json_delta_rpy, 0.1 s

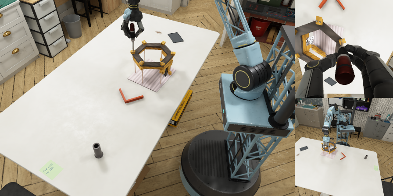R 730 -382 331, 6 0 -100, 96 -28 5, 14, tips 0 -23 174, 30 11 175, 0 14 177, -30 95 176. Base. Camera 464 934 1154, 9 -67 -73, -99 -13 0

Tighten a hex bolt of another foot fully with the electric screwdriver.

{"arm": {"grip": 0.00}}
